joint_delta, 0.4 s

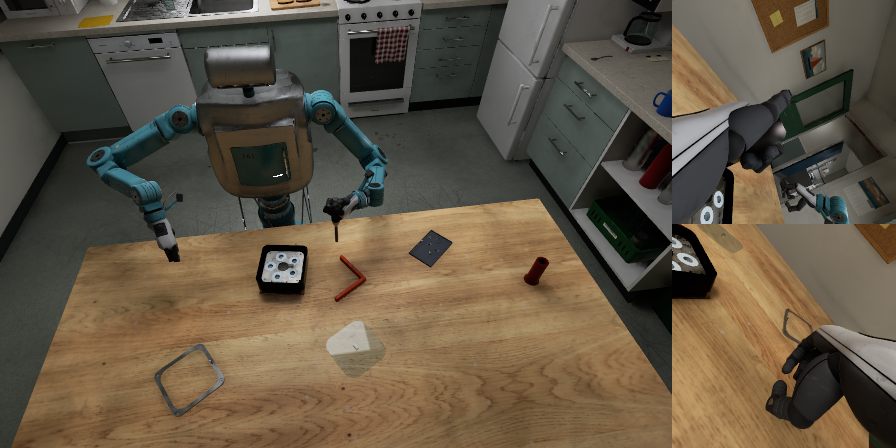R joints 48 69 -41 125 56 -67 35, 480 -290 901, 0 1 -100, 97 26 0, 6, tips 18 32 106, 18 62 108, 6 44 74. L joints 11 39 0 113 130 -45 30, 458 183 1055, -15 -93 33, -98 18 8, 0, tips 66 -95 79, 21 -31 70, 5 -32 60. Torso joints 252. Base. Camera 1312 153 1902, -66 7 -75, 13 99 -3

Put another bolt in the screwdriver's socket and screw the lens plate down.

R500499500501499499501500t500500500i500499500m500500500 L500502501500500500500500t499500501i501499496m501498498 B500603502
